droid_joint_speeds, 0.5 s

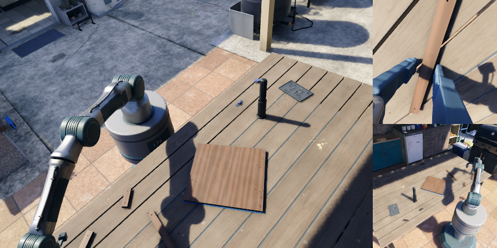R joints 56 66 43 0 71 2, 455 -627 775, 0 1 -100, 85 53 0, 40. Torso joints 58. Base. Camera 1044 -436 1770, -57 40 -72, 69 71 -15

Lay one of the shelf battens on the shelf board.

[0.01, 0.00, 0.01, 0.00, -0.01, -0.01, 0.56, 0.000, 0.000, 0.000, 0.000]
